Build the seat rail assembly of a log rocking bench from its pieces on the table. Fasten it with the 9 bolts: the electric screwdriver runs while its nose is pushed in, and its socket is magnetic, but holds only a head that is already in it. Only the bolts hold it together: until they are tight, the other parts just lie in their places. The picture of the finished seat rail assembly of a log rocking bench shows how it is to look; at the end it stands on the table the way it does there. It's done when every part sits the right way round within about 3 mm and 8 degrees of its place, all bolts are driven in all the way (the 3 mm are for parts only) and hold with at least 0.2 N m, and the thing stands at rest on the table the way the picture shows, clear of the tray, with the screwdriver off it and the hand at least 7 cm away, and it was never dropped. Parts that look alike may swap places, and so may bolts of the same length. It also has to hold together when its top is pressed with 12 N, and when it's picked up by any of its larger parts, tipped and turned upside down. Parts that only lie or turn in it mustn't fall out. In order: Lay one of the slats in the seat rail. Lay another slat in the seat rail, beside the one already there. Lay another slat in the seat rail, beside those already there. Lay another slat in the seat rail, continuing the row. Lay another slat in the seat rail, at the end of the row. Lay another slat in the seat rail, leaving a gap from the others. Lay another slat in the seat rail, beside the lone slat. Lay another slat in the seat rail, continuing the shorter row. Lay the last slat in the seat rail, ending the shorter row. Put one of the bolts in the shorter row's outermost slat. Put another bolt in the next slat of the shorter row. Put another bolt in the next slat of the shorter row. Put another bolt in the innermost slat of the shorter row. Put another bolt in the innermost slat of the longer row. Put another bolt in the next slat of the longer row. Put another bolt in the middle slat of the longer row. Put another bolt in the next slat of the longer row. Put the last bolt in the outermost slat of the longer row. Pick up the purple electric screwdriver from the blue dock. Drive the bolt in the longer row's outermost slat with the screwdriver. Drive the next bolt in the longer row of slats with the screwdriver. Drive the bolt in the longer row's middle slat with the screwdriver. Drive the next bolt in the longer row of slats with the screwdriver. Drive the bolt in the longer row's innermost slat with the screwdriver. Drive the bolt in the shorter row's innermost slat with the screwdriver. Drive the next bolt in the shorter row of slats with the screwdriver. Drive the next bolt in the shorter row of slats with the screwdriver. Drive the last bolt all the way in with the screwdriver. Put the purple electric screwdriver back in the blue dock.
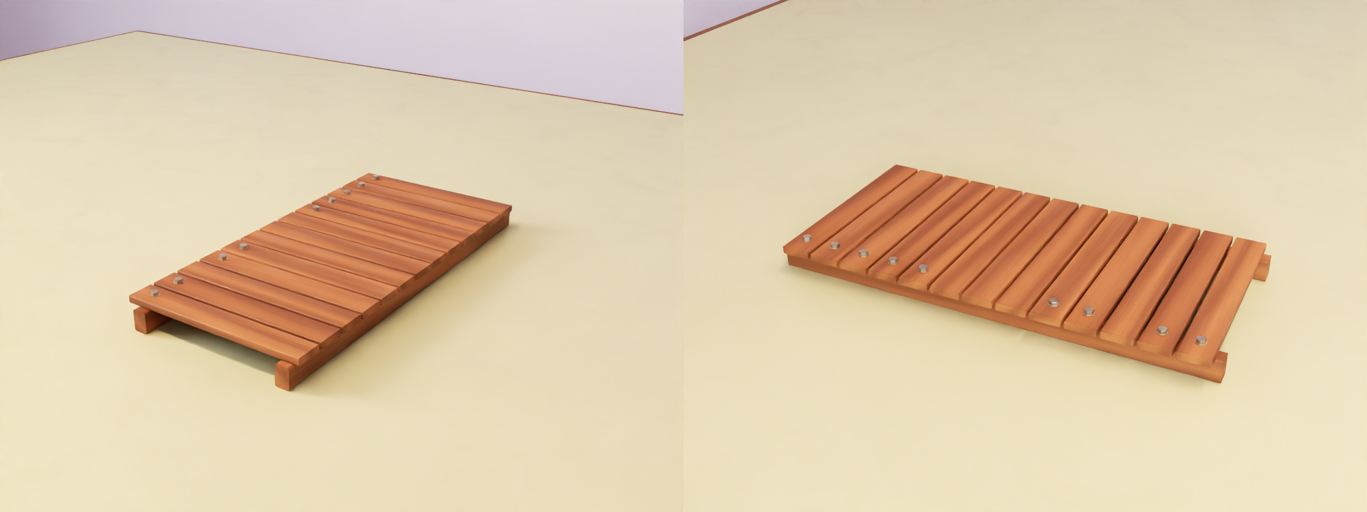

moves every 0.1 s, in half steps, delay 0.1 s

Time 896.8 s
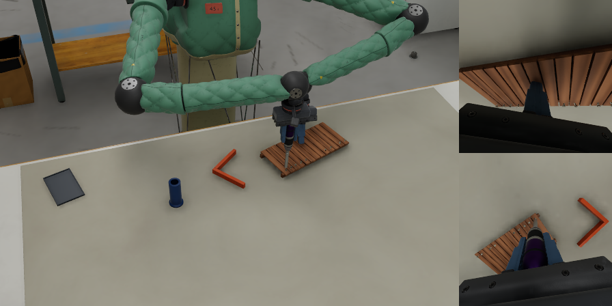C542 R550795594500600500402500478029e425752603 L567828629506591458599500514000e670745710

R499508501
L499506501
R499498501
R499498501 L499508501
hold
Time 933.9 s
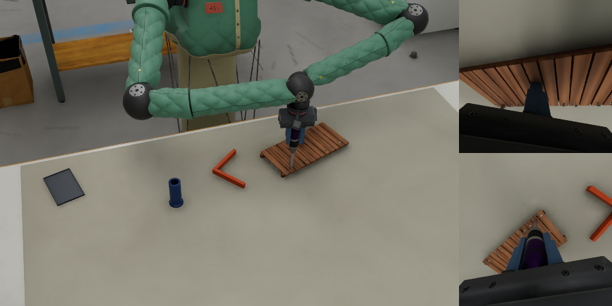C542 R555799597500600500400500491029e430759604 L567828629506590458599500514000e670745710

hold
R497508500
hold
hold
R499506501
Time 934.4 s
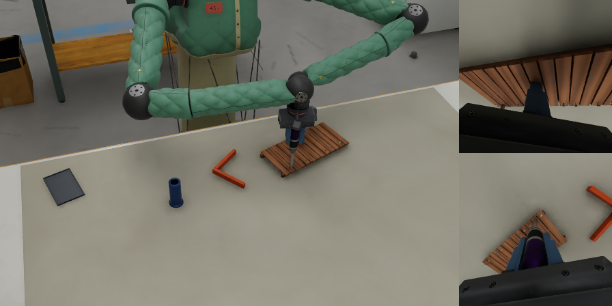C542 R555800597500600500400500491029e430759604 L567828629506590458599500514000e670745710

hold
hold
hold
Re504518504
hold
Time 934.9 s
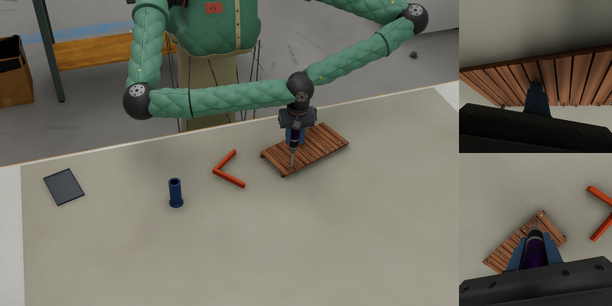C542 R555799597500600500400500491029e430759604 L567828629506590458599500514000e670745710

hold
hold
hold
hold
hold
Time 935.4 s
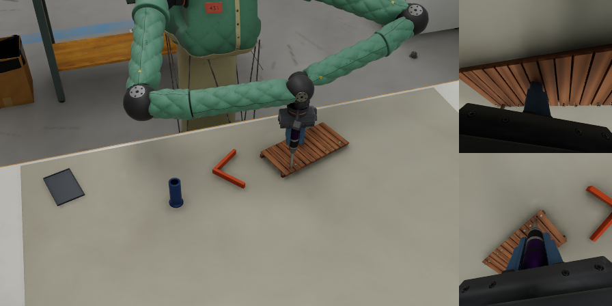C542 R555799597500600500400500491029e430760604 L567828629506590458599500514000e670745710

R499500501
R499492501
R499484501
R500476503
R505462510
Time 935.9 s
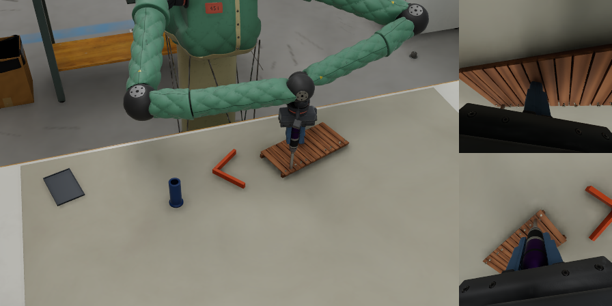C542 R555798597500600500400500491029e430759604 L567828629506591458599500514000e670745710

R512460519
R518474522 L499506501
R521490522
R513498515 L499508501
hold
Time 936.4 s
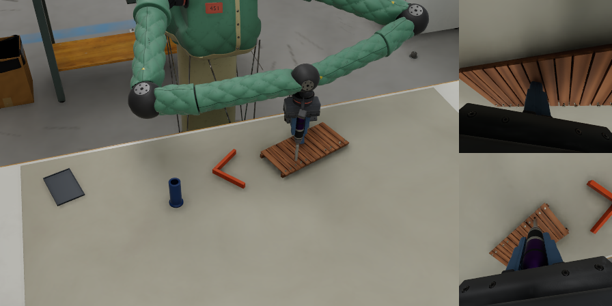C542 R560792601500600500400500491029e435757603 L567828629506591458599500514000e670745710

hold
hold
hold
hold
hold
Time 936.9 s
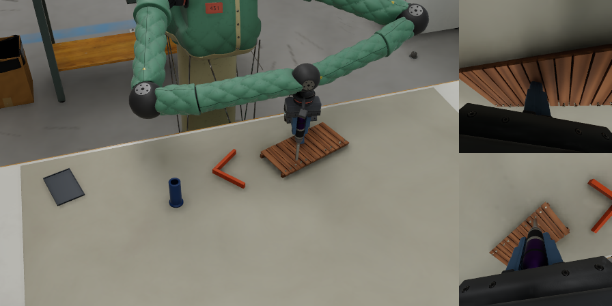C542 R560792601500600500400500491029e435757603 L567828629506591458599500514000e670745710

hold
hold
hold
hold
hold
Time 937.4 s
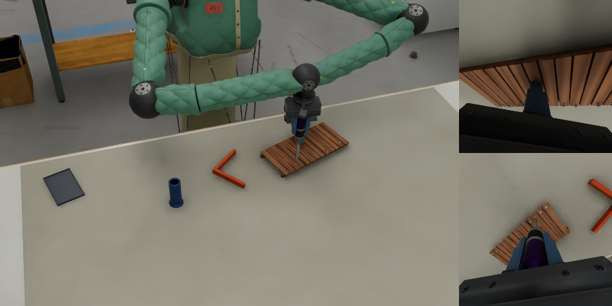C542 R560792601500600500400500491029e435757603 L567828629506591458599500514000e670745710

hold
hold
hold
hold
hold
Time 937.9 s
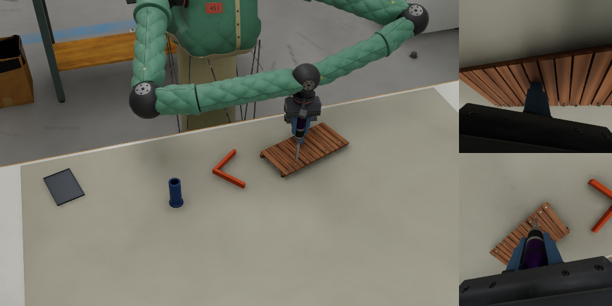C542 R560792601500600500400500491029e435757603 L567828629506591458599500514000e670745710

hold
hold
hold
hold
hold
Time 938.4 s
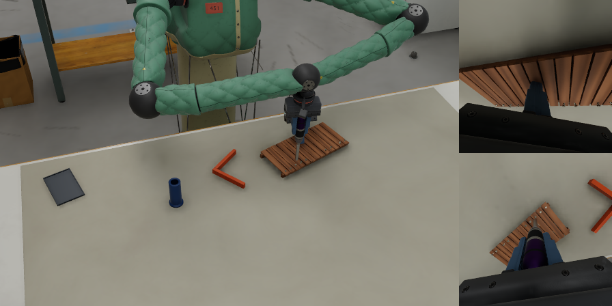C542 R560792601500600500400500491029e435757603 L567828629506591458599500514000e670745710

hold
hold
hold
hold
hold
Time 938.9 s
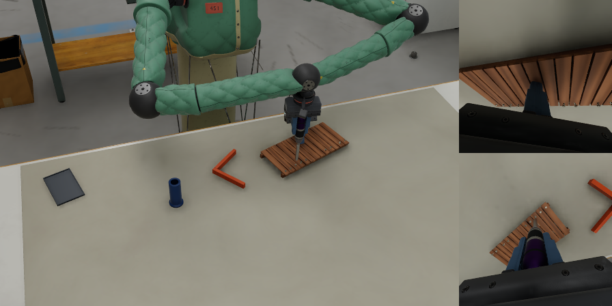C542 R560792601500600500400500491029e435757603 L567828629506591458599500514000e670745710

hold
hold
hold
hold
hold
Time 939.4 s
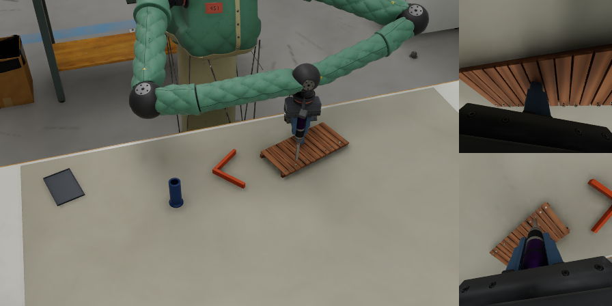C542 R560792601500600500400500491029e435757603 L567828629506591458599500514000e670745710

hold
hold
hold
hold
hold
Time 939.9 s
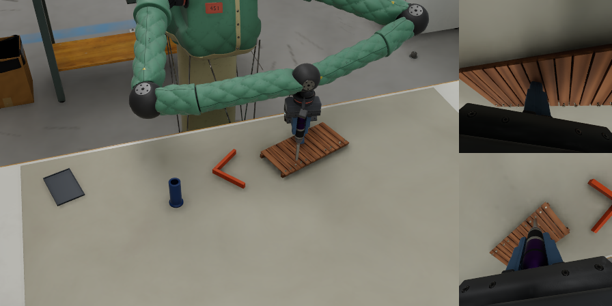C542 R560792601500600500400500491029e435757603 L567828629506591458599500514000e670745710

hold
hold
hold
hold
hold
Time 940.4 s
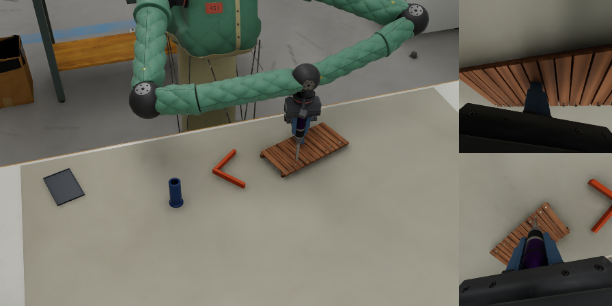C542 R560792601500600500400500491029e435757603 L567828629506591458599500514000e670745710

hold
hold
hold
hold
hold
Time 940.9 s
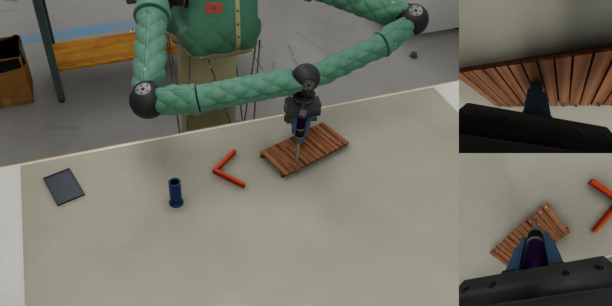C542 R560792601500600500400500491029e435757603 L567828629506591458599500514000e670745710

hold
hold
hold
hold
hold
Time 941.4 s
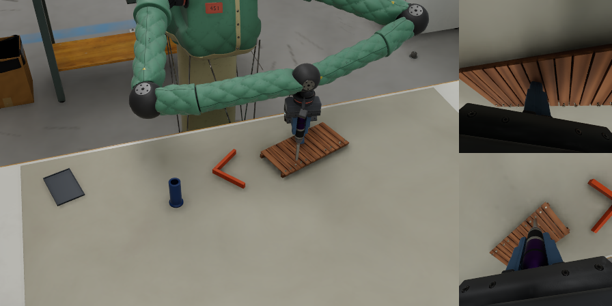C542 R560792601500600500400500491029e435757603 L567828629506591458599500514000e670745710

hold
hold
hold
hold
hold
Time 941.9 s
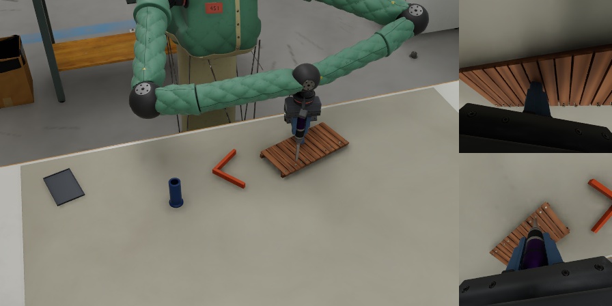C542 R560792601500600500400500491029e435757603 L567828629506591458599500514000e670745710

hold
hold
hold
hold
hold
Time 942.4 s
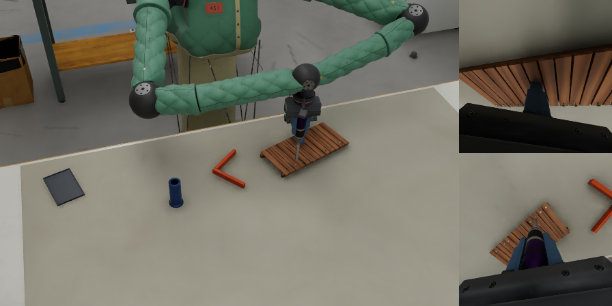C542 R560792601500600500400500491029e435757603 L567828629506591458599500514000e670745710

hold
hold
hold
hold
hold
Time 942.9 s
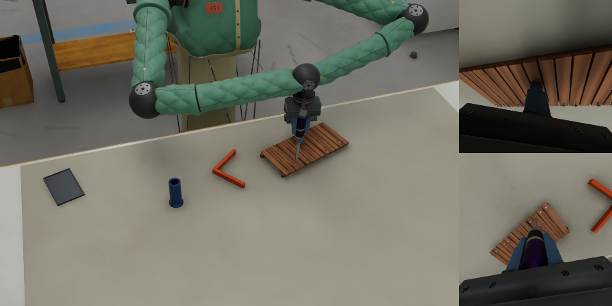C542 R560792601500600500400500491029e435757603 L567828629506591458599500514000e670745710

hold
hold
hold
hold
hold
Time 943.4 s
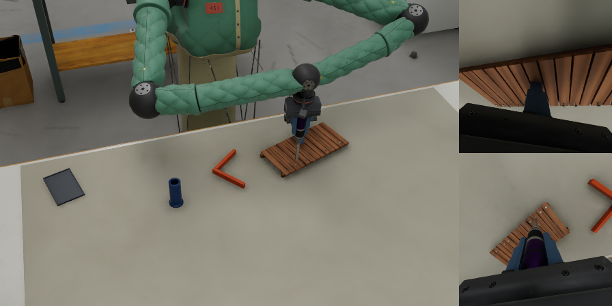C542 R560792601500600500400500491029e435757603 L567828629506591458599500514000e670745710

R497498500500494500500
R497502497500476500500
R496504496500460500500
R496506496500454500500
R497508497500456500500
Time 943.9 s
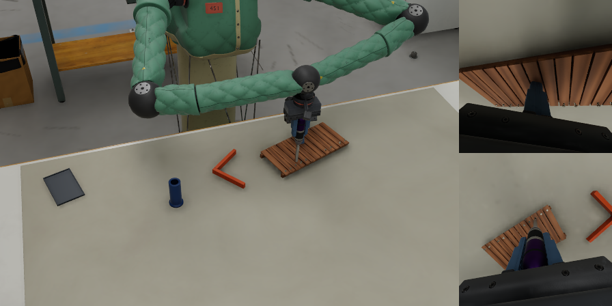C542 R560793601500600500404500471029e435756603 L567828629506591458599500514000e670745710

R499510499500468500500
R499508499500482500500
R497504500501492499500
R497502500
hold
